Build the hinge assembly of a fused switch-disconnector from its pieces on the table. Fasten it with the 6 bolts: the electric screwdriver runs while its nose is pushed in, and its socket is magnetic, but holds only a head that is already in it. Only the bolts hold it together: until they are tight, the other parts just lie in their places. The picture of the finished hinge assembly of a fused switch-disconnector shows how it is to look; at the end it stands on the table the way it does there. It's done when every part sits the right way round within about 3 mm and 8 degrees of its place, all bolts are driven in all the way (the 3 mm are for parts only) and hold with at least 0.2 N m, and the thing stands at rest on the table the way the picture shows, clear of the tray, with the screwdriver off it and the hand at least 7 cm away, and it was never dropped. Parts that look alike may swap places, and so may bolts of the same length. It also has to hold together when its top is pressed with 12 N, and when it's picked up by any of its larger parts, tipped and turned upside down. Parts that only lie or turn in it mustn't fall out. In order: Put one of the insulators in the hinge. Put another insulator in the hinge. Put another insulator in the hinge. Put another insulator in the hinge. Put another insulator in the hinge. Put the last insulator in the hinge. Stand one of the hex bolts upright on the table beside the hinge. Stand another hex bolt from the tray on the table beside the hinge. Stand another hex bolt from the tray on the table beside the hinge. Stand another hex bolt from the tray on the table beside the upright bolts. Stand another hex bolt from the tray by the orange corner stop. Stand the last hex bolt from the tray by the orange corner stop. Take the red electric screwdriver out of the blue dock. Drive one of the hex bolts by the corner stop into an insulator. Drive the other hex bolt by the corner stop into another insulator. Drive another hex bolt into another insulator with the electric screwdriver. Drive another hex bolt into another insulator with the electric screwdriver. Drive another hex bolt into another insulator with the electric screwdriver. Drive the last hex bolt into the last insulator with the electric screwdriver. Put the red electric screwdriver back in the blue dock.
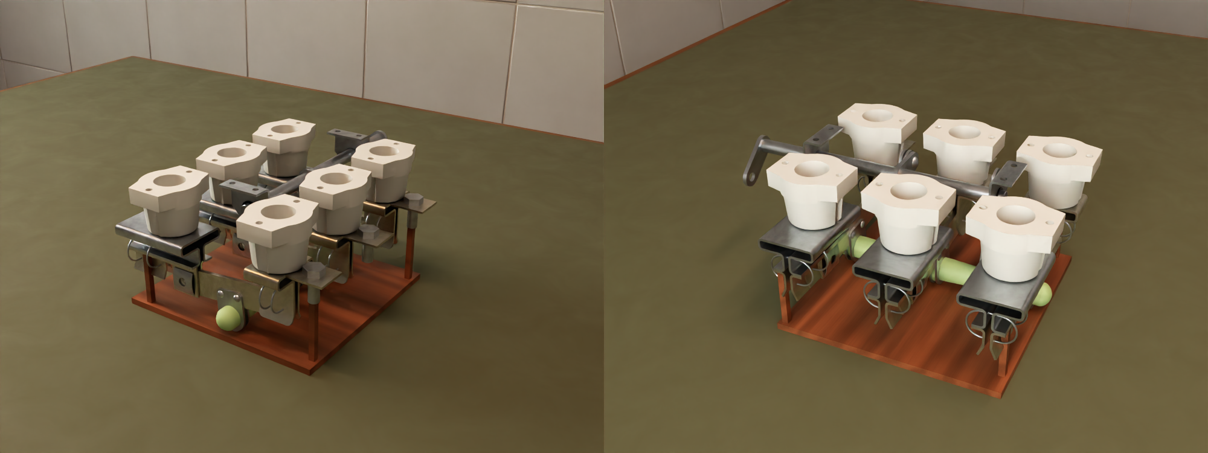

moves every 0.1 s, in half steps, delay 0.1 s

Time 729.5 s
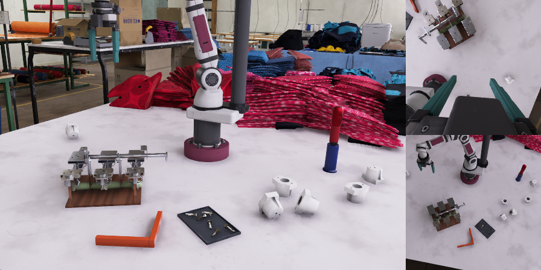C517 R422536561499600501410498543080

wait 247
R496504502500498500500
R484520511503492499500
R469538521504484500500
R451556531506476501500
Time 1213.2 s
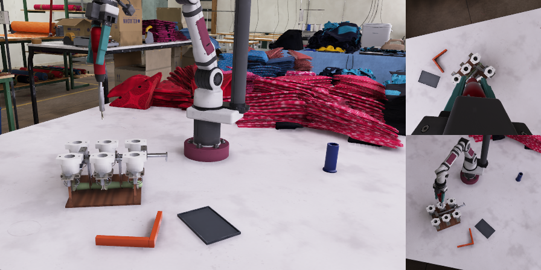C517 R430530498482597482430500571035

R427552545502518501500
R439556540502516501500
R453552532502512501500
R470544519500508500500
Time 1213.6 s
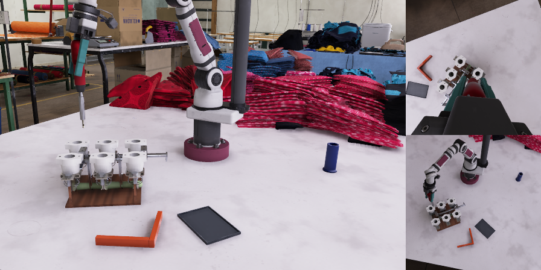C517 R414540507479597485440499580035

R485530510
R495514504
hold
R499500502
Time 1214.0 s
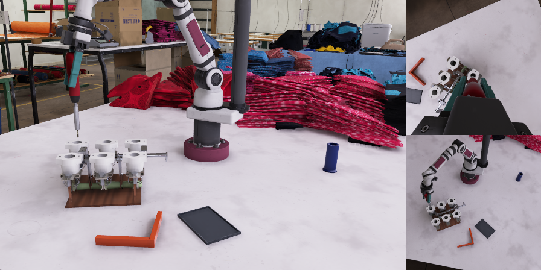C517 R410547510479597486443499582035

hold
hold
hold
hold
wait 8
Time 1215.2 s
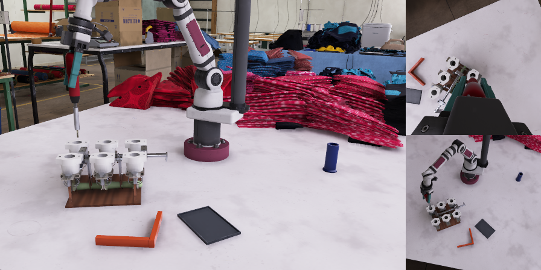C517 R410548510479597486443499582035

hold
R500504500
R498518499
R498532499
R497540501
R498538503
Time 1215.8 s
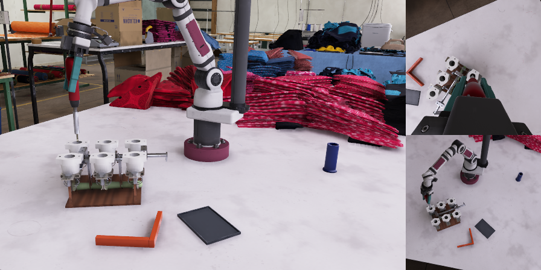C517 R409552510479597486443499582035

R499526502
R500516500
R500512500
R499508502
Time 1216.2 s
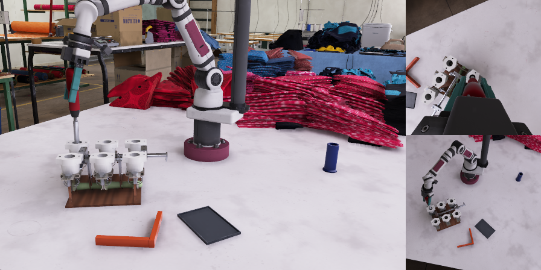C517 R409559510479597486443499582035

R500508500
R502506501
hold
R500498500
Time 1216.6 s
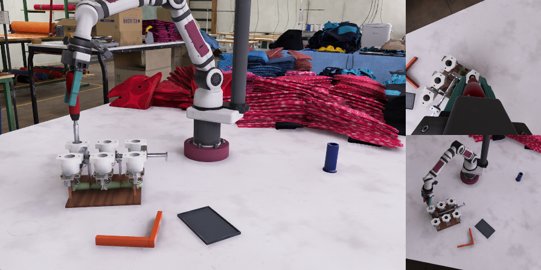C517 R409560510479597486443499582035

hold
hold
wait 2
R500500500
R500504500
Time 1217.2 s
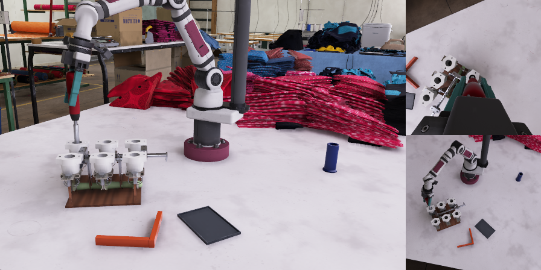C517 R409561510479597486443499582035

R502510501
R502512501
R500512500
R500514500
